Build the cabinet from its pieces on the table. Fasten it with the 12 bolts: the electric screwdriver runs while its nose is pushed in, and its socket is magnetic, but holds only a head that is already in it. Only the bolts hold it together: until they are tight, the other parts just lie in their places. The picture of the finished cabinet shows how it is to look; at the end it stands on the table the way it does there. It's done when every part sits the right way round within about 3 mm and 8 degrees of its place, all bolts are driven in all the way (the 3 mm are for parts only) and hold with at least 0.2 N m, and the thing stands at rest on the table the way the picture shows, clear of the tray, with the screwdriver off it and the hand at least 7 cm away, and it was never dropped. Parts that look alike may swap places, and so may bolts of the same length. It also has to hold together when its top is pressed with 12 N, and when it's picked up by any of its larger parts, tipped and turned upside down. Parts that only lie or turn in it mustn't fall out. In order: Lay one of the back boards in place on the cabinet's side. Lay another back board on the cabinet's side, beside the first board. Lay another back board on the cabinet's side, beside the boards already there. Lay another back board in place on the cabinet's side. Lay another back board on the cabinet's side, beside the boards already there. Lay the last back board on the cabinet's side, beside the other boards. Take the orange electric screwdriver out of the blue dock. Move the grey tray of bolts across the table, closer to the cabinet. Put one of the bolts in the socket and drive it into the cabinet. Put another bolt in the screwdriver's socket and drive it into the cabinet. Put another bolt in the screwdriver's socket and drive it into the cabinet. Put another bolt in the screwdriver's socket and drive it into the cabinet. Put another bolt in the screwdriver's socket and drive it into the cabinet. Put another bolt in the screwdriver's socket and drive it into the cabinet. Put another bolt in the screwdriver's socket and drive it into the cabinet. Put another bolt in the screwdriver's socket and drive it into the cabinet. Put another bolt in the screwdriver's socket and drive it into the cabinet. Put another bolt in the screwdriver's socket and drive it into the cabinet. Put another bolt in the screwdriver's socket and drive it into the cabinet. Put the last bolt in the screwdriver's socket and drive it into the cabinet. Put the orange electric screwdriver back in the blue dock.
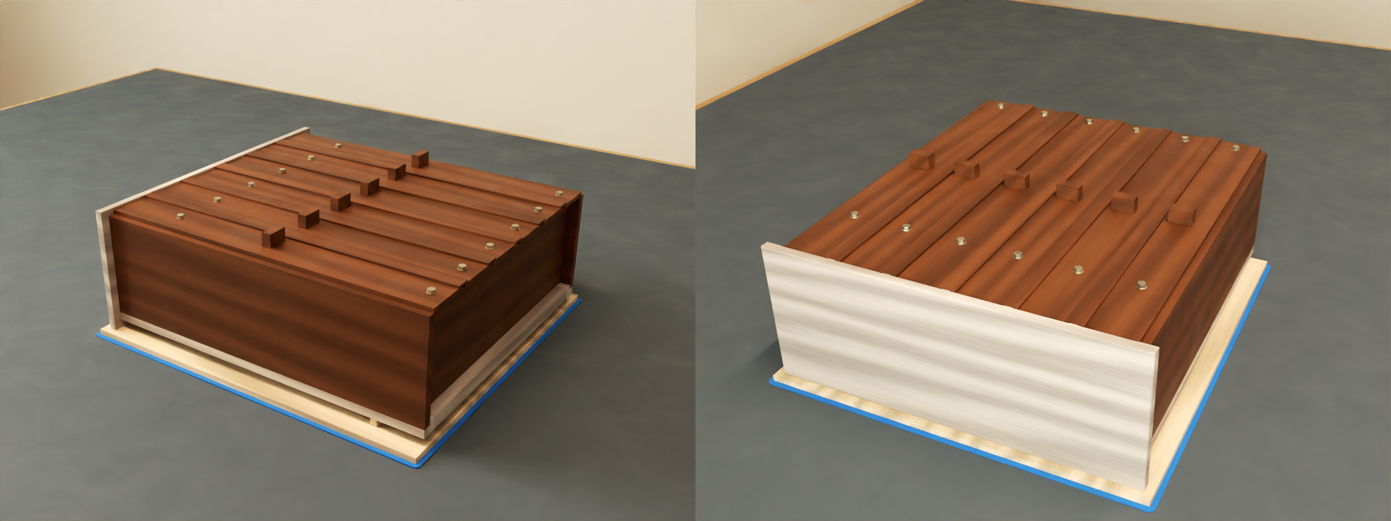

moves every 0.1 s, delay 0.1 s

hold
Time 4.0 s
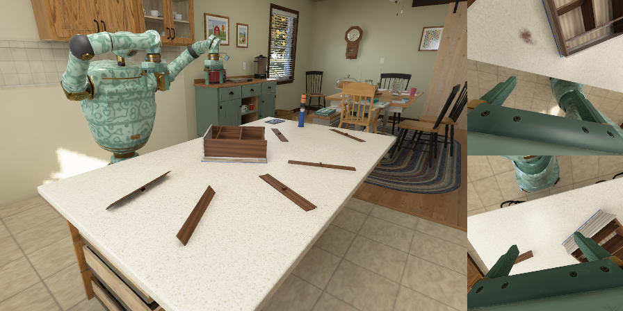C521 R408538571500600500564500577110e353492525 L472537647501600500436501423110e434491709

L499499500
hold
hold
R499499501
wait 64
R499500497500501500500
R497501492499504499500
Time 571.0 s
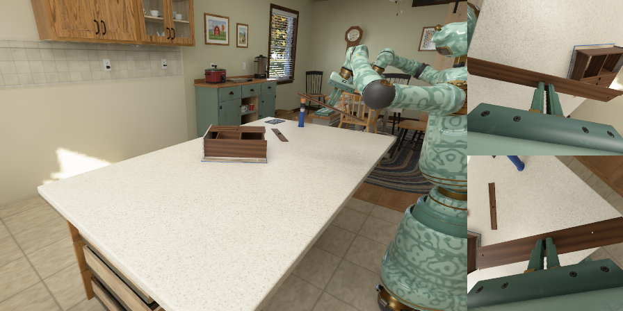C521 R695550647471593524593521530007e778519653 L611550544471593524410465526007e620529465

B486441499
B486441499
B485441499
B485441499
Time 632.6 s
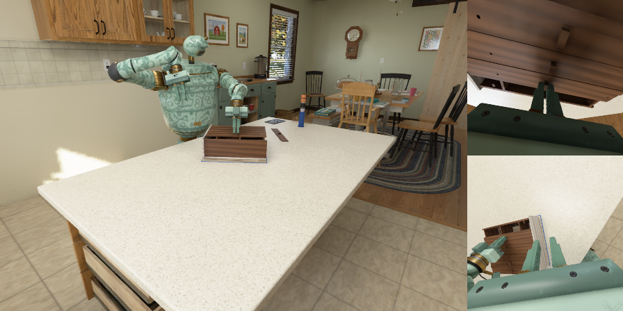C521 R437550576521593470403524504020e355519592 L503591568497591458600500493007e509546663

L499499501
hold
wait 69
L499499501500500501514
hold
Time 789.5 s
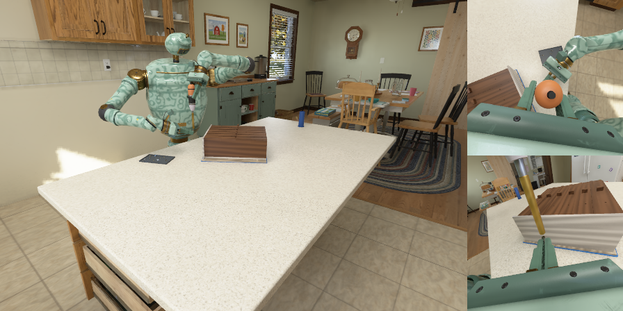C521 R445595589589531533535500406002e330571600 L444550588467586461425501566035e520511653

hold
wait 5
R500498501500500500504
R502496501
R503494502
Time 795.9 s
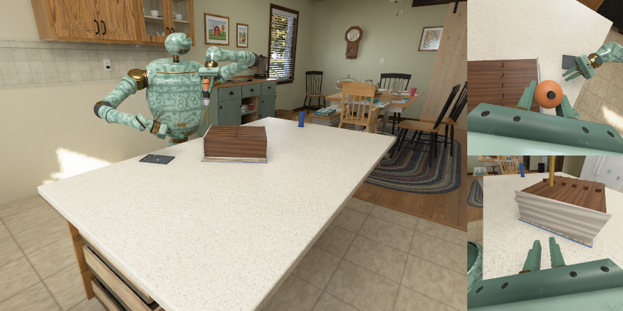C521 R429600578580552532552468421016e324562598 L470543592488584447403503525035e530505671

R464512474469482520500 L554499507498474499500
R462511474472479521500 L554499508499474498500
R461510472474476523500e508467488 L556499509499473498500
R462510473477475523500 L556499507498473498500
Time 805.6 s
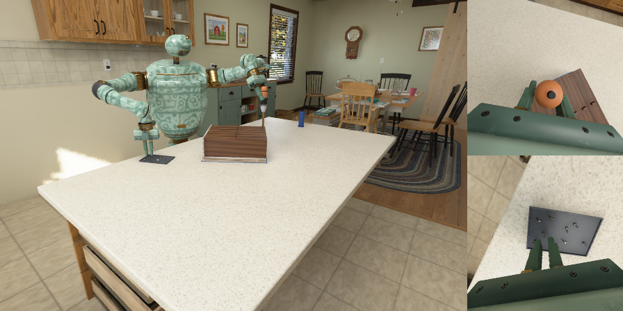C521 R395614555500600500599500514013e334540588 L541553598540585467436500424035e539514685

L501505500
hold
hold
hold
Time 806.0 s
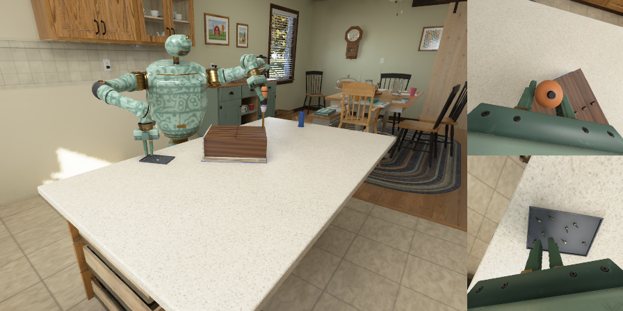C521 R395614555500600500599500514013e334540588 L541553598540585467435500424035e539514685

L500505499
hold
hold
hold
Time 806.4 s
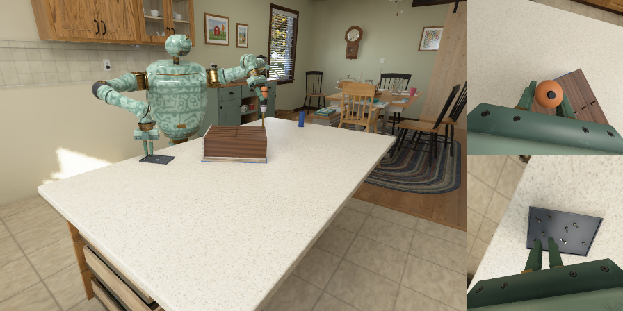C521 R395614555500600500599500514013e334540588 L541553598540585467436501424035e539514685

hold
L501505500
hold
hold
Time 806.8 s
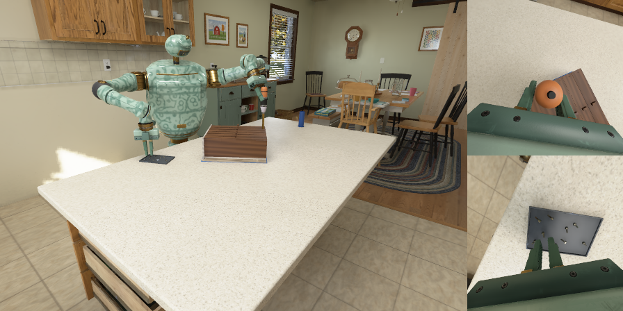C521 R395614555500600500599500514013e334540588 L541553598540585467436500423035e539514685

hold
hold
hold
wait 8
R500501500500500500503
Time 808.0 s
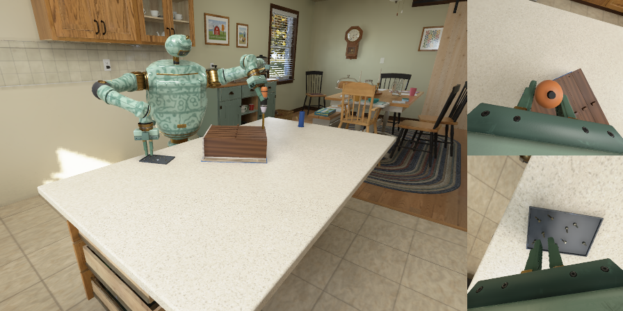C521 R395614555500600500599500514013e334540588 L541553598540585467436501424035e539514685

R500504500
R499507499500501500497
R499510499
R499510500500501500500
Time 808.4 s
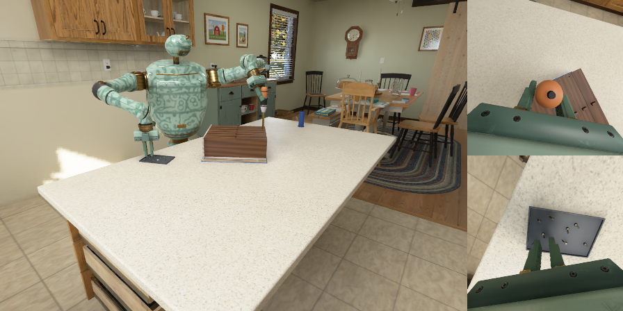C521 R395617554500600500599500513016e334541588 L541553598540585467436500424035e539514685

R499508500
R500506500
R500505500
R500503500500500500497
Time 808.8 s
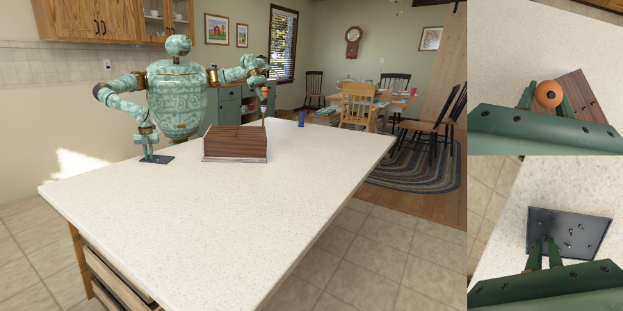C521 R394620554500600500599500513013e334543588 L541553598540585467436501424035e539514685

hold
R500500500500500500497
hold
R500500500500500500497
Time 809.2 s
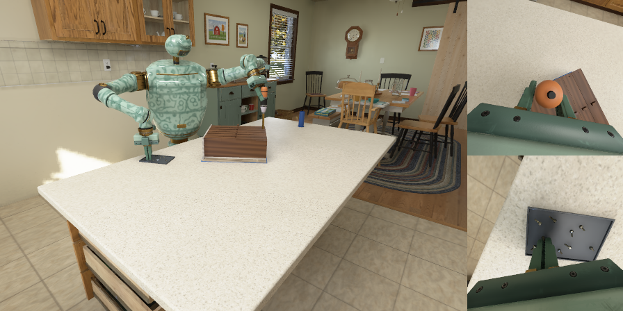C521 R394620554500600500599499513004e334543588 L541553598540585467436500424035e539514685

hold
hold
hold
hold
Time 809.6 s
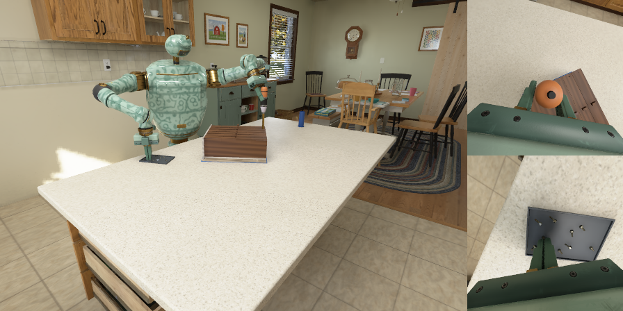C521 R394620554501600500599499512002e334543588 L541553598540585467436500424035e539514685

R501500500500500500506
hold
hold
R500500500
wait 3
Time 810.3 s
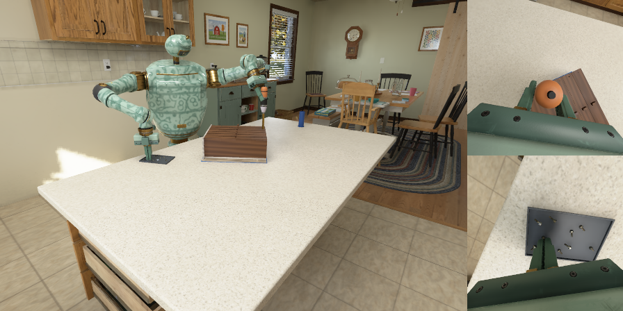C521 R394620554501600500599499513002e334543588 L541553598540585467436500424035e539514685

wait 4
R501498500 L500502500500501500500
R502493501500501499500 L499497499500504500500
R506486505502505496500 L495489499500509500500
R513480510505511492500 L487482498500514501500
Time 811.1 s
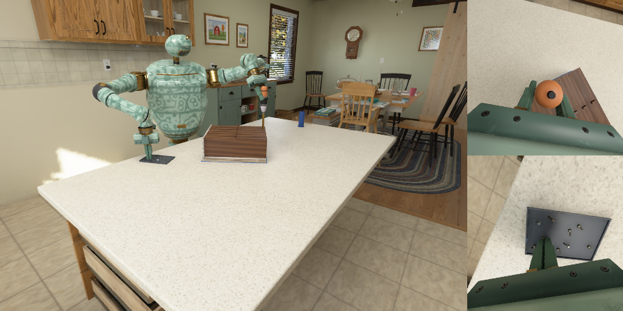C521 R396618555503600501600497509002e333542588 L541552597538585465431502428035e539515686

R522479517509517486500 L474477496499518501500
R531482524514524480500 L460483495499521500500
R538486528518528477500 L451492494500523500500
R541487529521529477500 L446498494500523500500
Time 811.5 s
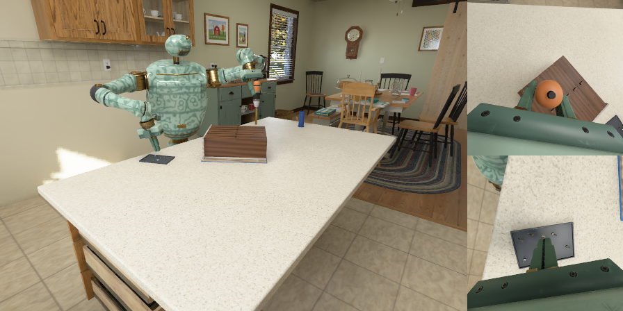C521 R408610564531594513593473474002e328547590 L525545595525586455412501452035e539513686

R542486530524528478500 L444500494500523500500
R542486531527526479500 L443499495500523500500
R543487531529524480500 L443498496500523500500
R544487531531522480500 L443498496500523500500e492495483
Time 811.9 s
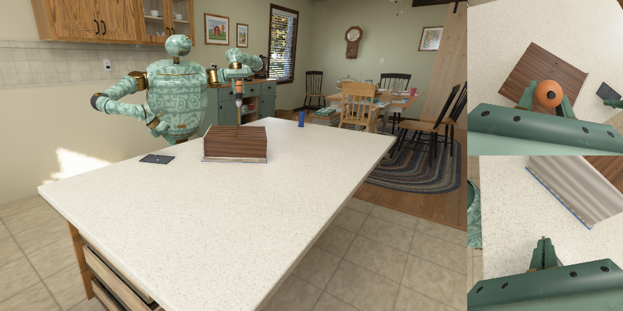C521 R427604577565571527564468430002e327559594 L501545593509586449401501484035e537512680

R542485530533519481500e506536513 L443498496500523501500
R537483526532516483500 L443499495500523500500
R528482520527512486500 L444498496500523500500
R516489514519508491500 L444501495500523501500
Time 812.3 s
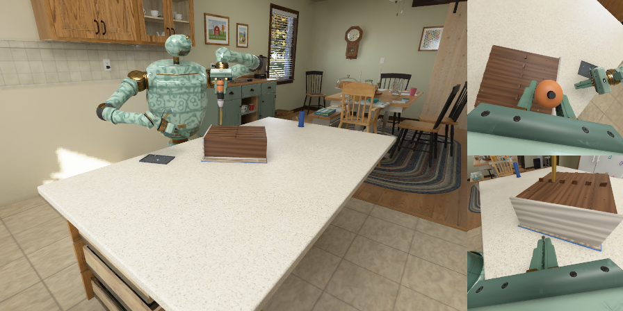C521 R443597587586539533539493408002e330572599 L476545591491586449402501519035e532510670

R508492507511504495500 L446500493500523501500
R503496504505502497500 L445499494500523500500
L449500497499522500500
L457504497499520501500
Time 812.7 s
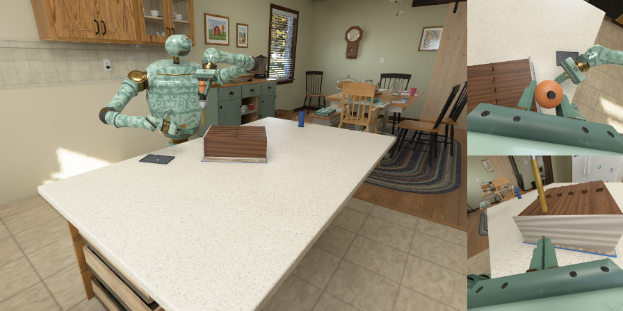C521 R445595589589531533535500406002e330575600 L453546589474586455414501551035e524511658

L470508497500516501500
L483509498500511500500
L493507500500506500500
R499498501
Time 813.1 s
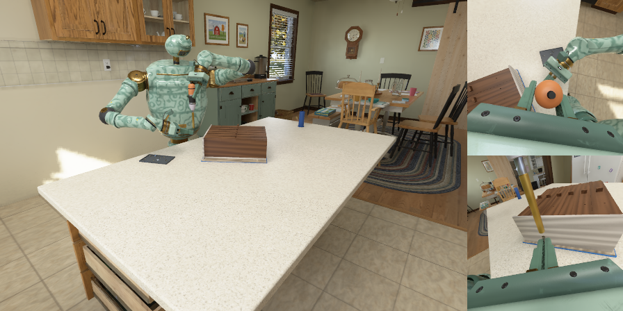C521 R445595589589531533535500406002e330575600 L444550588467586461424500565035e520515652

L500499501
R500499500
R500500500
L500499501
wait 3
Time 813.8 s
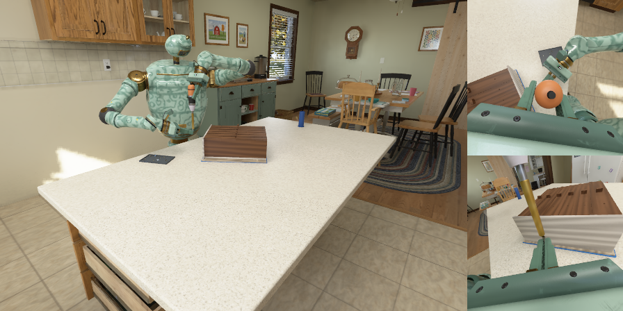C521 R445595589589531533535500406002e330575600 L444550588466586461424500565035e520516652

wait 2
R500499501500500500504
R501498501
R503497502
R503496503
R501497502
R499498501
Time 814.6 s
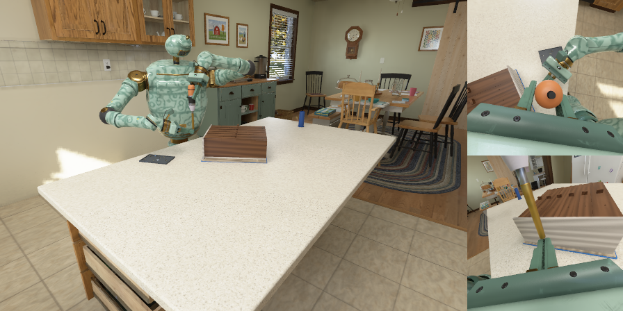C521 R446594589589531533535500406002e331575600 L445550588467586461424500565035e520516652

R498498500
R498498500
R498498500
hold
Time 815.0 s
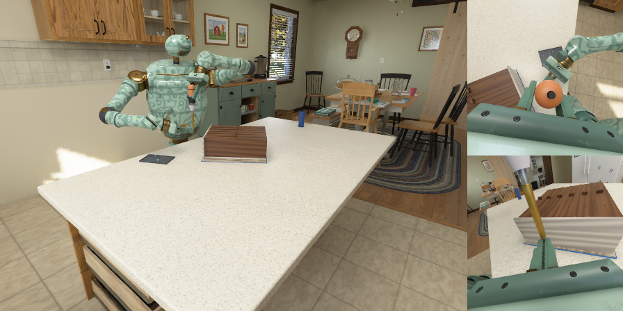C521 R445594589589531533535500406002e330575600 L444550588466586461424500565035e520516652

R498498501
R498498500501500499500
R500498499501500497500
R501499499502500494500
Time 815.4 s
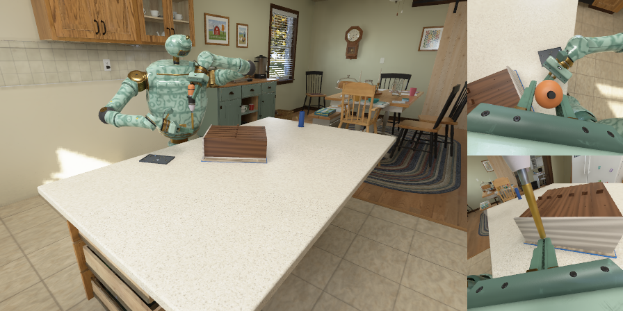C521 R445594589589530534535500406002e330575600 L444550588465585461424500565035e521516652

R502499501504500491500
R501498503504500490500
R501498502503500491500
R502496502502500494500
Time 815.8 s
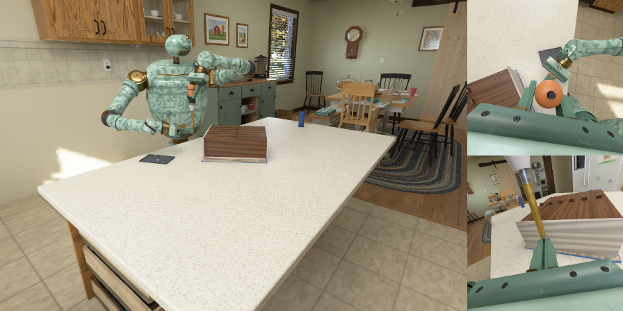C521 R445594589592518535535500406002e331582604 L444550588466585461424500565035e520516652

R502494502
R501493502
R501493501
hold
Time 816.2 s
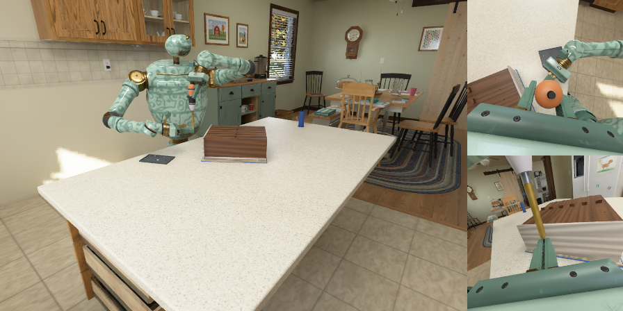C521 R446593590593515535535500406002e332582605 L445549588467586461424500565035e520515652

R501496501
hold
hold
R500499501
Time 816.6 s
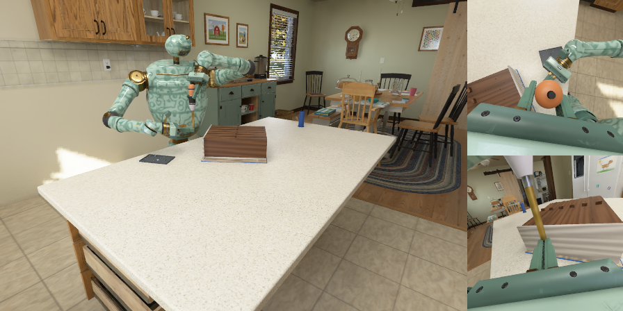C521 R446592590593514535535500406002e332582604 L445549588467586461424501565035e520515652

R499500501
R499501501
R499501501
R499501501
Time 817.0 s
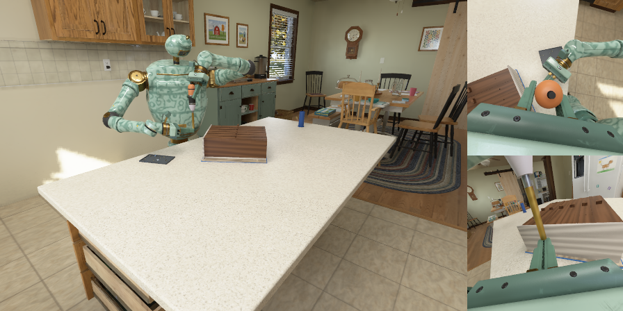C521 R446593590593514535535500406001e332582605 L445550588467586461424500565035e520515652

hold
hold
hold
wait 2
R500501500
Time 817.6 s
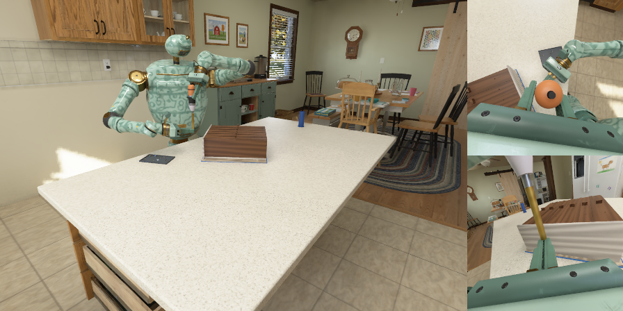C521 R446593590593514535535500406001e332582605 L444550588467586461424500565035e520516652

hold
hold
R500501501
hold
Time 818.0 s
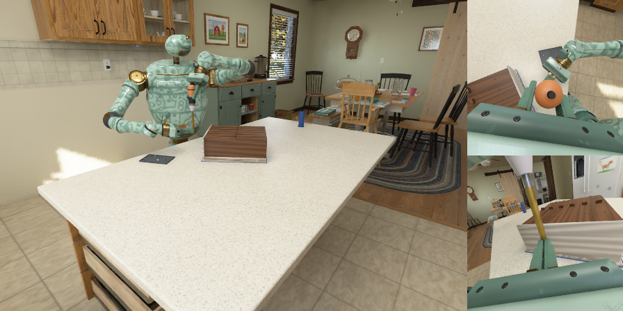C521 R446593590593513535535500407001e332583605 L444550588467586461424500565035e520516652

hold
hold
hold
hold
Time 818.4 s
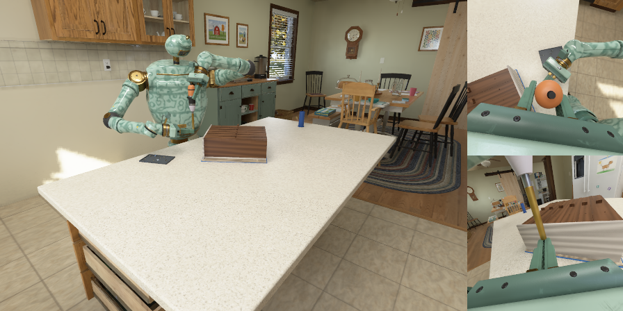C521 R446593590593513535535500406002e332583605 L444550588467586461424500565035e520516652

hold
R499501501500500501514
R499501501500500501512
hold
hold
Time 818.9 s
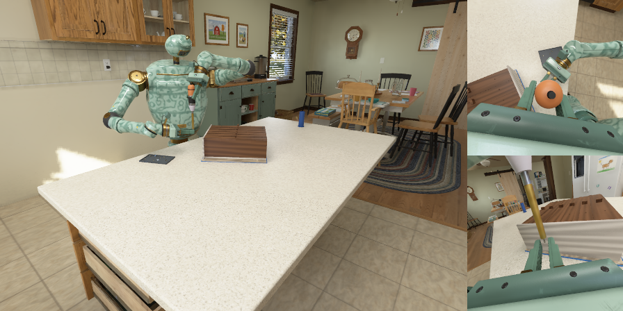C521 R446594590593514535535501406014e332583605 L444550588466586461424500565035e520516652

R500499500 L500498501
R497500499 L501495502499496500500
R493501496500501502500 L504491503499491500500
R486504491502502509500 L509486507498483499500
R480508485504503517500 L515484510498475499500
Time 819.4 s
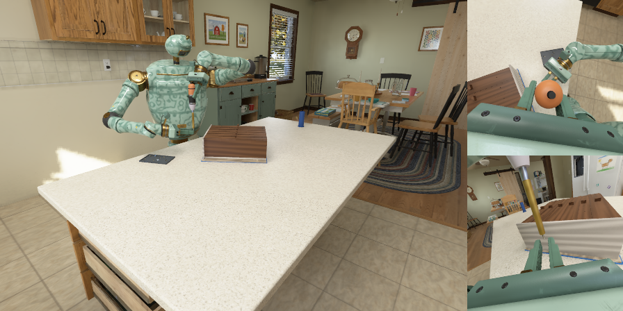C521 R444595588592517534534502406014e329580604 L446548589471585457418501558035e521511654

R474512478506505527500 L523486513497469498500
R469514473508508534500 L529490515497465498500
R466514469508512538500 L533494516497463498500
R465514467507515540500 L532498516498463497500
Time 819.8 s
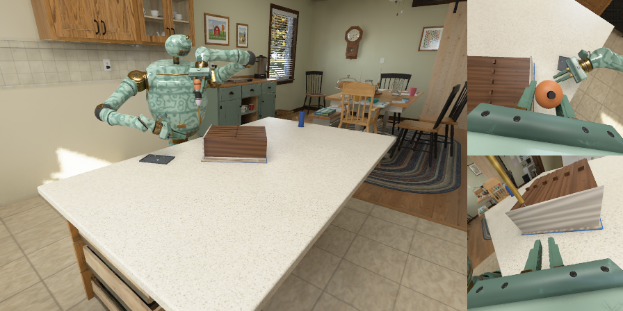C521 R432600578581550530520524405014e324564596 L457543594496583445401505513035e521498663

R463514466505518540500 L532499515498462496500
R462513467502520539500 L531499513498463496500
R462512468500522538500 L528501511499467497500
R465512469498523536500 L524503509499472497500
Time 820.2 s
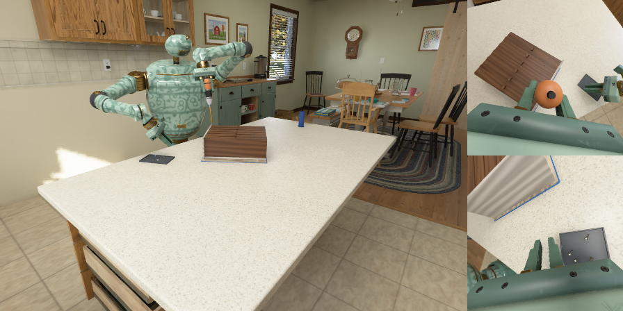C521 R416606564547587516476531408014e328548590 L470543599530581450409508460035e513485666

R471514475495521532500 L516507506500481497500
R477515482494519529500 L509508504500489498500
R486513490495514521500 L504507502500495500500
R494510496496509513500 L501505502
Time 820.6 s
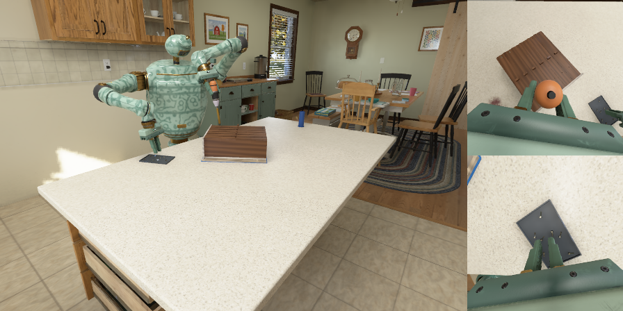C521 R404612554508600502440507420014e339542587 L477547601544580458422511438035e509482665

R498506500498504506500
R500501501499501502500
hold
hold
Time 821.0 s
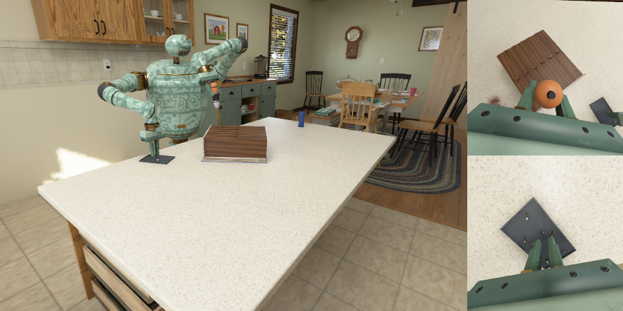C521 R403614553500600500435499424014e341542586 L477548602544580459422510438035e509483665

hold
hold
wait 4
L500499501500500499500
L501499502
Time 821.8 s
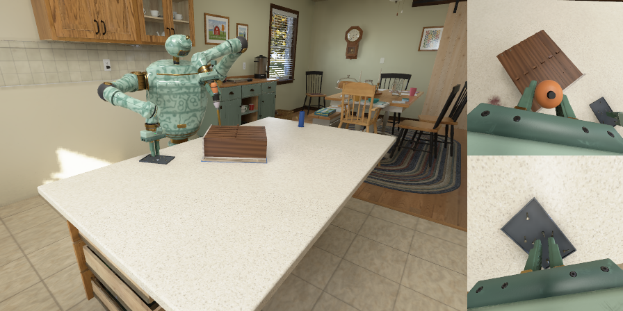C521 R403615553500600500435499424014e341542586 L477548602544580459422511438035e509483665

L500500502
L500502502
L500503501
L500502501
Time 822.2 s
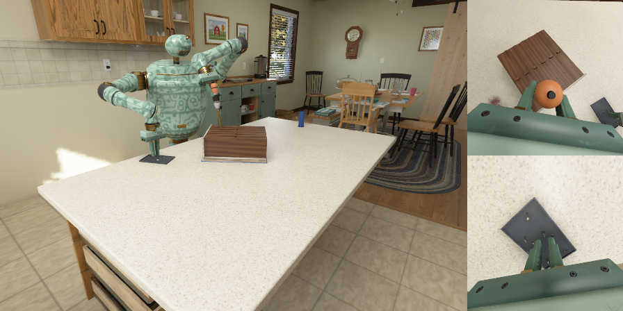C521 R403615553500600500435499424014e341542586 L477549602544580459422511438035e509483665

L499501501
L498500501
L498500501
R500500501 L498500501
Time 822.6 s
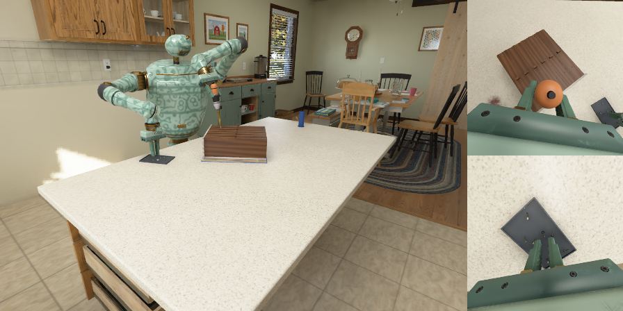C521 R403614553500600500435499424014e341542586 L477550602544579459422511438035e509483664

L499499501500499501500
L502498502500499502500
L504498502500500504500
L506499500500500505500
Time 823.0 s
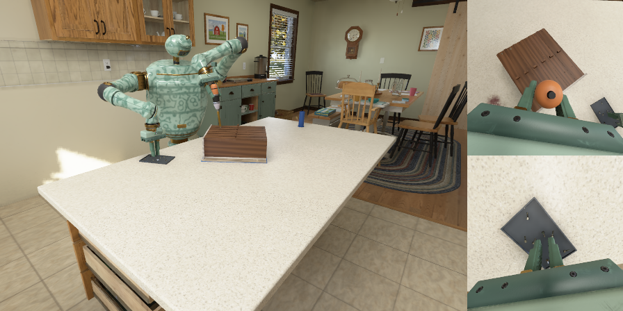C521 R403615553500600500435500424014e341542586 L478550602542581459423509437035e511484665

L508500499500500506500
L509500501500500506500
L508500501500500505500
L507500500500500504500
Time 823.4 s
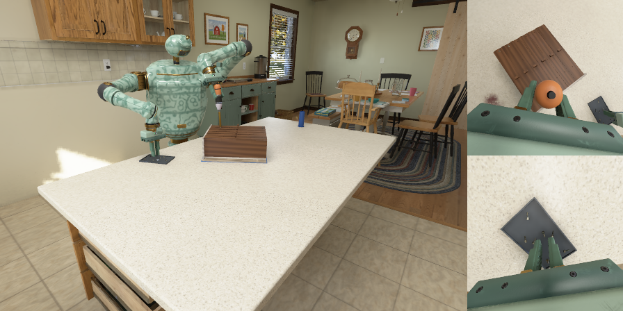C521 R403615553500600500435499424014e341542586 L482551602535584459422503437035e517488668

L505500499500500503500
L502499501
hold
L500499501
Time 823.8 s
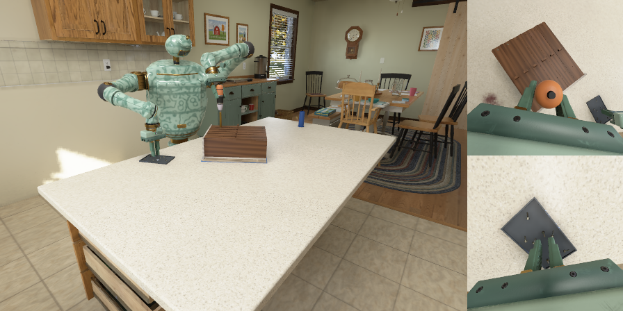C521 R403615553500600500435499424014e341542586 L483551602533585460422500437035e519489670

hold
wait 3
L500500501
L500502501
L500504500
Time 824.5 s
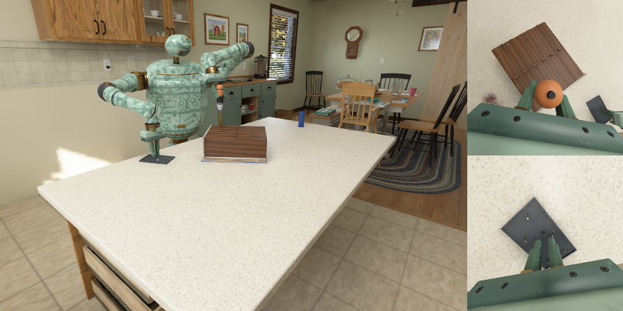C521 R403615553500600500435499424014e341542586 L483551602533585460422500437035e519490670

hold
L501503500
hold
L501503500
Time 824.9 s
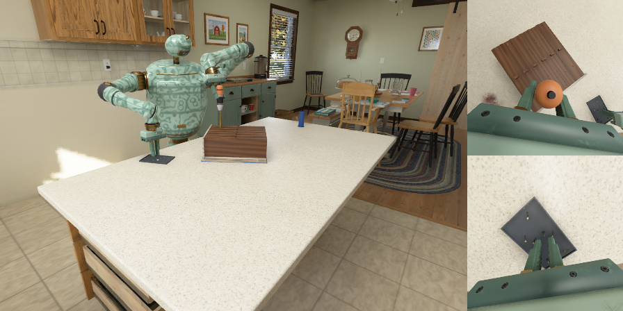C521 R403615554500600500435499424014e341542586 L483552602533585460422500437035e519490669

L500504500
hold
hold
L501503500
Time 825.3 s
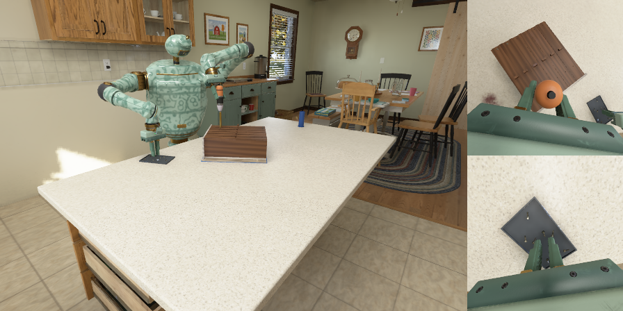C521 R403615554500600500435499424014e341542586 L483552602533585460422501437035e519490669

L501504500
hold
hold
hold
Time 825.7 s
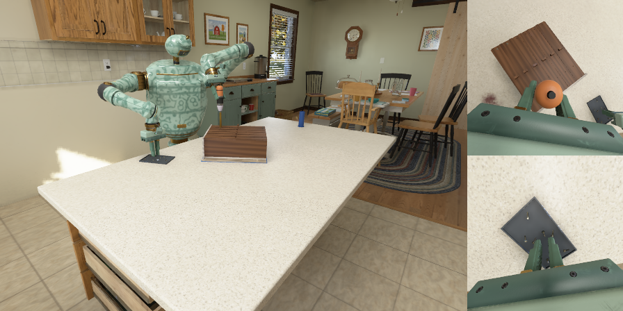C521 R403615554500600500435499424014e341542586 L483552602533585459422501437035e519490669

hold
Le496494502
hold
L500504500
